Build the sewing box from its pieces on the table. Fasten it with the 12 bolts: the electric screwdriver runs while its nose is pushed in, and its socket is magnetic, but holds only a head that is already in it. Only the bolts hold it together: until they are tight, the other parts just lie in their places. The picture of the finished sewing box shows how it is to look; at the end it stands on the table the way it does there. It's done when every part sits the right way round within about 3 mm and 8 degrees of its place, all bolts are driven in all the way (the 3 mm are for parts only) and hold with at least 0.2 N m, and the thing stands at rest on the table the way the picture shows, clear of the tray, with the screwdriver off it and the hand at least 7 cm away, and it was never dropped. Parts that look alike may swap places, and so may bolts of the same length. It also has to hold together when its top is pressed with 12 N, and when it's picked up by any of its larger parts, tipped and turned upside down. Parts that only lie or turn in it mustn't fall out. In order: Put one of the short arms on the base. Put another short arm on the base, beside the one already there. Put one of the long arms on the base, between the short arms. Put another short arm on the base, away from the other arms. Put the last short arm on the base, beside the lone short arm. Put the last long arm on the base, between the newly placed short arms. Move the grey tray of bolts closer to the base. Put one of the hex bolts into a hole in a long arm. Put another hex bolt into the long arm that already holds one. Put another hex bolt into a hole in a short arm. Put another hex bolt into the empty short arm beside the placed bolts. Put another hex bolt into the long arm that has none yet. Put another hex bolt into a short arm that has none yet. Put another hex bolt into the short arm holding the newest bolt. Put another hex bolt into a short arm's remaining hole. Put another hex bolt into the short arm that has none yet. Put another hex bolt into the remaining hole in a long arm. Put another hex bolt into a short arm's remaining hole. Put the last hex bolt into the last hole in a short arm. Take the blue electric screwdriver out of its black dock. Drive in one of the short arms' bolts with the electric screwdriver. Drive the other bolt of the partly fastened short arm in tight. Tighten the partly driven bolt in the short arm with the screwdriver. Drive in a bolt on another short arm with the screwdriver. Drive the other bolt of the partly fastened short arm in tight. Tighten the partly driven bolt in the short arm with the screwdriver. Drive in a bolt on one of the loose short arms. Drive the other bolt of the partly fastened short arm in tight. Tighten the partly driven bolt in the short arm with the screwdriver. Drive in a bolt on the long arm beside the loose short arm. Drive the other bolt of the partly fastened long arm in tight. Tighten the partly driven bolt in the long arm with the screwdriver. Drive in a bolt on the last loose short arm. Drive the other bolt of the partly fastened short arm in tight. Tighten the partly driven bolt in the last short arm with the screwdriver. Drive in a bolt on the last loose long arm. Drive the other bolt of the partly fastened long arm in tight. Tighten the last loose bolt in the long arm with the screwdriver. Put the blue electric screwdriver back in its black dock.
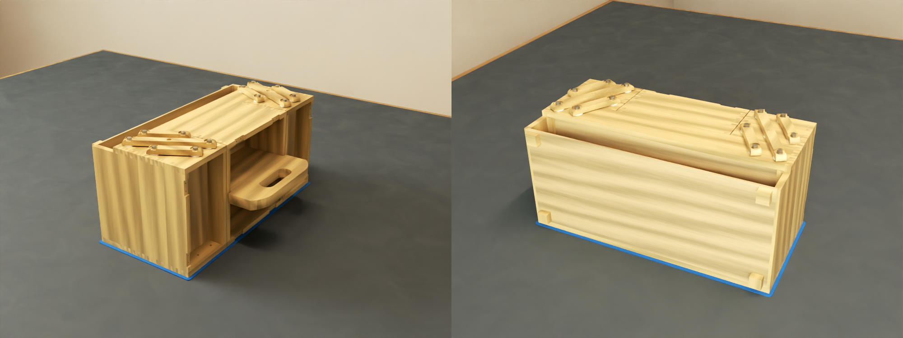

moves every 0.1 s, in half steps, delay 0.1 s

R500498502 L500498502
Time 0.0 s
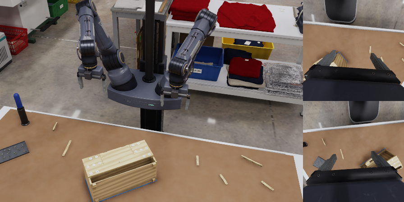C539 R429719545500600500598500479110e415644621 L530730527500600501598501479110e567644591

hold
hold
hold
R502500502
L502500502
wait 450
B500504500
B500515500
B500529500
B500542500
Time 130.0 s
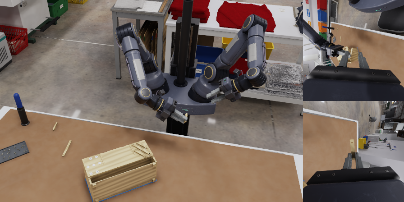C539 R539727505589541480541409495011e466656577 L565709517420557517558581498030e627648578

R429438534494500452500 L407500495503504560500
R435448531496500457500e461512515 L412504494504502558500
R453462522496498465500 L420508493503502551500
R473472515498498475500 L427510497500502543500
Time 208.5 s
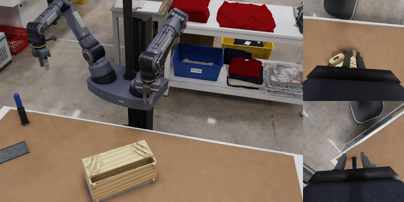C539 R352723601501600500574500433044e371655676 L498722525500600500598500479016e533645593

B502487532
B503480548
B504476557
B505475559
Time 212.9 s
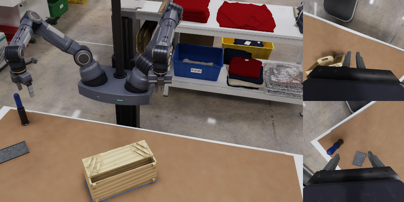C539 R339733550501600501581500441097e335668628 L512722541500600500600500504016e528645616

R467556425498516502500
R469562427498516502500
R468570429498516502500
R473574436498514502500
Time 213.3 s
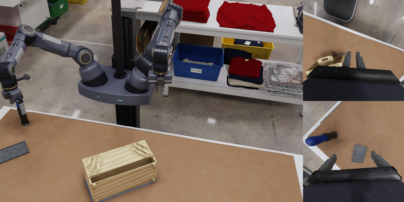C539 R330747532500600500572500431110e330683608 L512722541500600500600500504016e528645616

R474580440498516500500e495568436
R477582447498516500500
R478588453498516502500
R481588458498516502500
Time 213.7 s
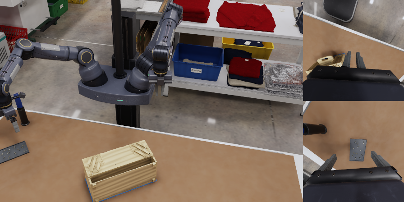C539 R325765519501600501564500423110e331697595 L512722541500600500600500504016e528645616

R482590462498514500500
R485584469498512500500e509568463
R488574477498510502500
R492554488498506502500
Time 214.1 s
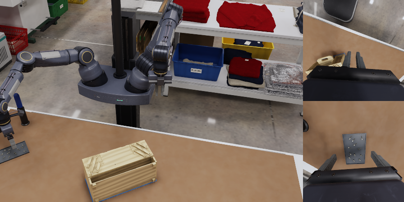C539 R321783511500600500556500417110e333710587 L512722541500600500600500504016e528645616

R496534497500504500500
R498518500500502500500
R500510500
hold
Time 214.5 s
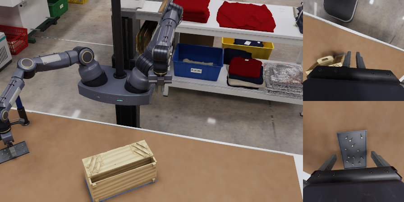C539 R321790510500600500554500416110e334713585 L512722541500600500600500504016e528645616

hold
hold
R500498502
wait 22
R500500502
R500504502
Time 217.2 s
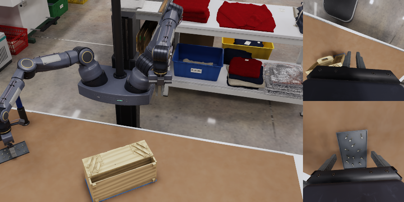C539 R320791510500600500554500416110e334714585 L512722541500600500600500504016e528645616

R500512502
R500520502
R500522502
R500518500
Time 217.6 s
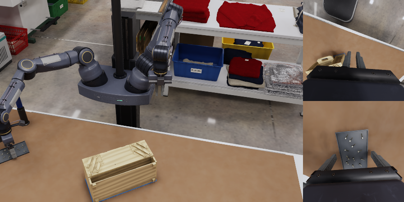C539 R320794510500600500554500416110e334716585 L512722541500600500600500504016e528645616

R500512500
R502506500
hold
hold
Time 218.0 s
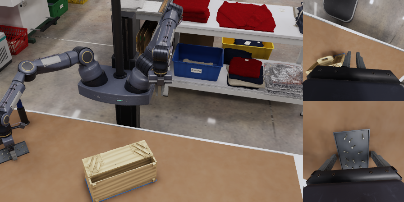C539 R320797510500600500554500416110e334717584 L512722541500600500600500504016e528645616

R500498502498500500460
R500498502498500500460
R500498502500500500460
R502498500500500500460
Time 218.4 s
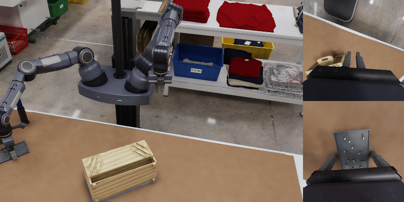C539 R320797510500600499554499416108e334717585 L512722541500600500600500504016e528645616

R502498502500500500460
R502498502500500500490
R502498502500500500490
R500498502500500500490
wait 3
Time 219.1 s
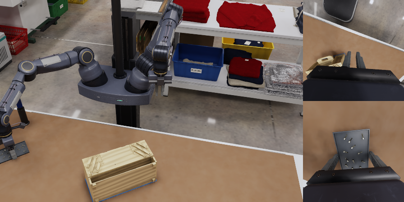C539 R320797510500600500554499416096e334717584 L512722541500600500600500504016e528645616

hold
hold
hold
hold
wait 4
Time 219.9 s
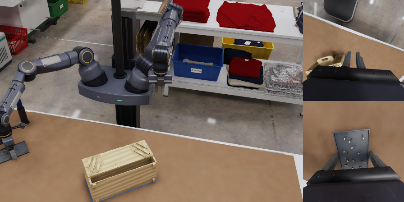C539 R320797510500600500554499416096e334717584 L512722541500600500600500504016e528645616

R500494502
R502486502
R504470503500498500500
R511446504
R523420506500494502500e496460511
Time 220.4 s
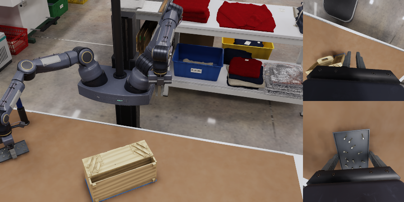C539 R321792510500600500554500416096e333713586 L512722541500600500600500504016e528645616

R535410508500492500500 Le497496495
R548406515500490500500
R560404519500490500500
R569410521500488500500
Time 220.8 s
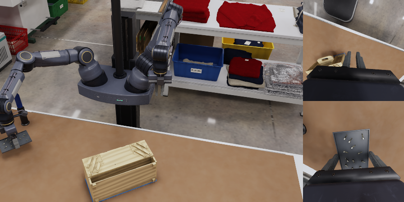C539 R330774513500600500560500420096e332701590 L512722541500600500600500504016e528645616

R574416518500488500500e510450514
R580422517500488500500
R584428521500488500500
R589428526500488500500
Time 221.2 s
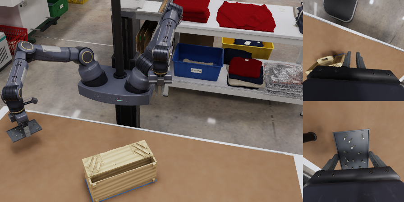C539 R346759517500600500567500426096e335690594 L512722541500600500600500504016e528645616

R590434529500488498500
R591440525500488498500e518468503
R595444524500486500500
R595452525500488500500
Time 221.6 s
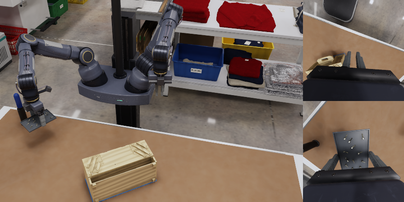C539 R366747522500600500574500432096e339681595 L512722541500600500600500504016e528645616

R599454526500488500500
R599456526500488500500e527480487
R599458526500488500500
R597462526500488498500
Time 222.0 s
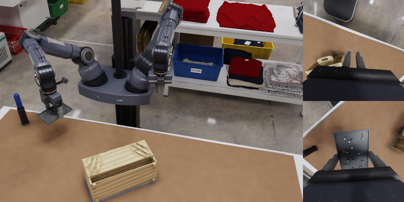C539 R387740527499600500579501439096e345676593 L512722541500600500600500504016e528645616

R599462526500486498500
R599464528500486500500
R594468529500488500500e537490474
R594474529500488500500
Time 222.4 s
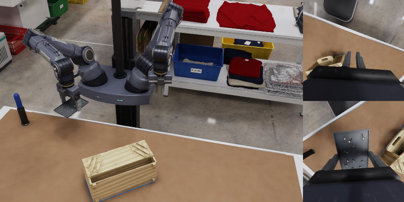C539 R408733532500600500585501447096e353672588 L512722541500600500600500504016e528645616

R589482524500490500500
R576484520500492500500
R550486515500494498500
R530490512
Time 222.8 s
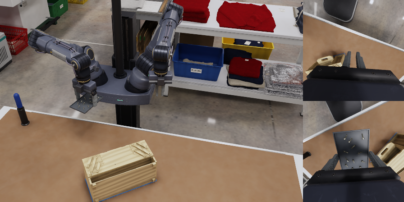C539 R422731536499600500588501452096e360671584 L512722541500600500600500504016e528645616

R513492506498498500500e505506493
hold
R500494502500500500500
hold
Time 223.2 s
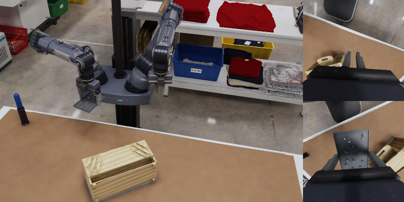C539 R425731537500600500588500453096e362672583 L512722541500600500600500504016e528645616

hold
R499492504
B499503493
B498508480
B497515465
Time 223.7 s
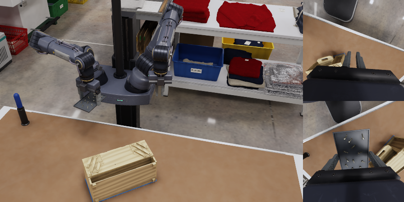C539 R424731537500600500588500452096e362672585 L511722540500600500600500503016e528645614

B496521452
B495525442
B494529432
B494532426
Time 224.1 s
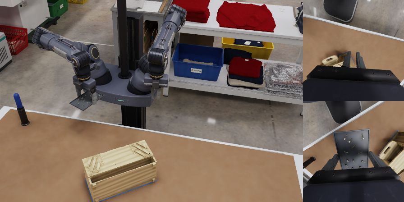C539 R418731542500600500579500439096e364672600 L505722531500600500599500488016e533645601

B494532425
B494530429
B494528434
B495524444
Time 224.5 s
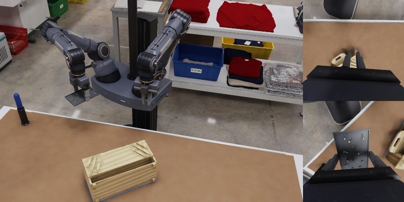C539 R411731550500600500564500424096e370672618 L493722521500600500594500467016e535645584

B496519454
B497513469
B498507485
hold
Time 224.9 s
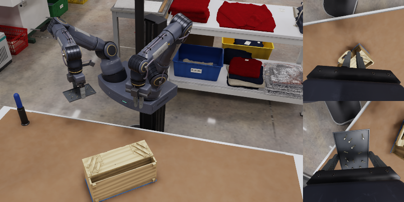C539 R408731555500600500555500417096e374672626 L486722517500600500590500456016e535645576

hold
hold
hold
hold
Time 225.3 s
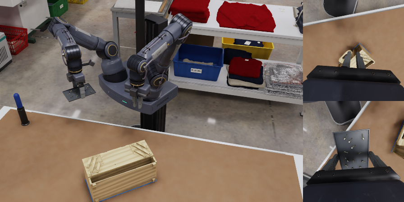C539 R408731555500600500555500416096e374672626 L486722517500600500590500456016e535645576

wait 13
R502496502
R502500502
R499514504
R497532504
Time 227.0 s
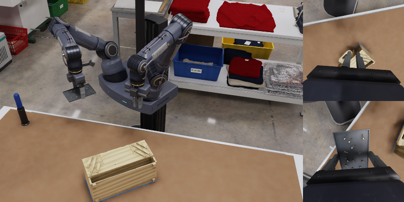C539 R408732555500600500555500416096e374672625 L486722517500600500590500456016e535645576

R497554504
R499570504e482530489
R499578504
R501578504
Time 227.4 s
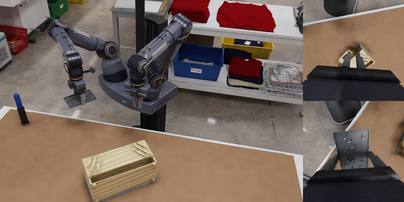C539 R407746555500600500555500416096e370678623 L486722517500600500590500456016e535645576

R501582504
R499582504e485540481
R497584506
R499586506
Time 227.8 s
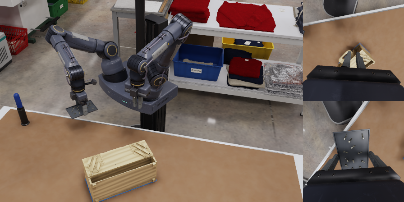C539 R407765555500600500555500416096e368686619 L486722517500600500590500456016e536645576

R501582504e492544478
R504578503500502500500
R502568502
R500556502
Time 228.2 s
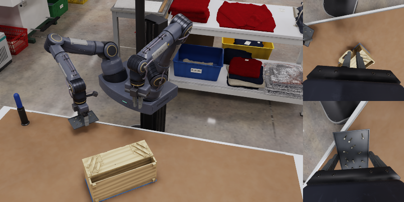C539 R407784556500600500554500416096e366694614 L486722517500600500590500456016e536645576

R500540502
R502526502e496524491
R502512502
R500504502
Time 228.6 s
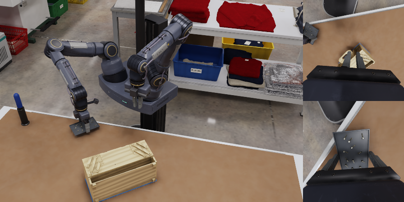C539 R407793556500600500554500416096e366700612 L486722517500600500590500456016e535644576

hold
hold
R502492500
hold
hold
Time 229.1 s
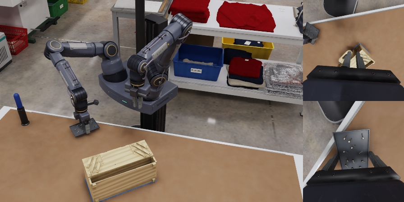C539 R407794556500600500554500416096e366700612 L486722517500600500590500456016e535644576

R500494502
hold
R500498502
R499500504
R499502504
R499502504
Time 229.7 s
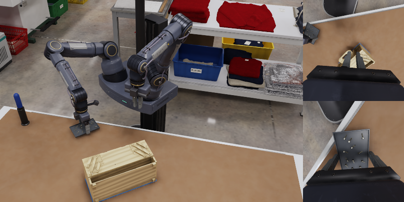C539 R407795556500600500554500416096e366700612 L486722517500600500590500456016e535644576

R502502502
R502500502
R502498500
R500498502
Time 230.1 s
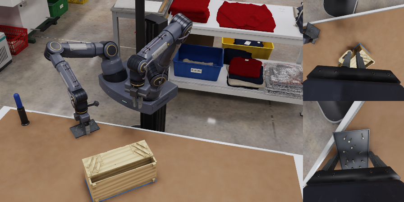C539 R407796556500600500554500416096e366701611 L486722517500600500590500456016e535644576

hold
R500496502
R500494502
hold
hold
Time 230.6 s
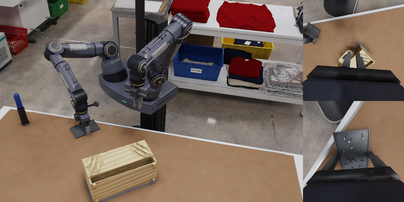C539 R407797556500600500554500416096e366701611 L486722517500600500590500456016e535644576

hold
hold
hold
R500498502500500500514
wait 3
R502500502
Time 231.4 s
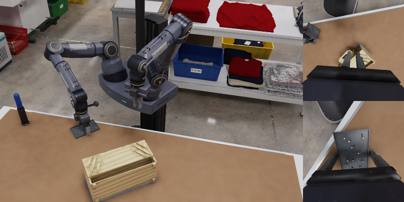C539 R407797556500600500554500416110e366701611 L486722517500600500590500456016e535644576

hold
hold
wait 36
R500496502 L497498504
R500492502 L495498505498502500494
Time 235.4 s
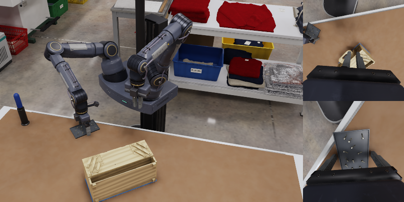C539 R407797556500600500554500416110e366701611 L486722517500600500590500456016e535644576

R501482504 L484502509496510497500
R501466506 L470504517497518493500
R494446513500502500500 L450510528494526491500
R488430522500506500500 L434514537492534488500
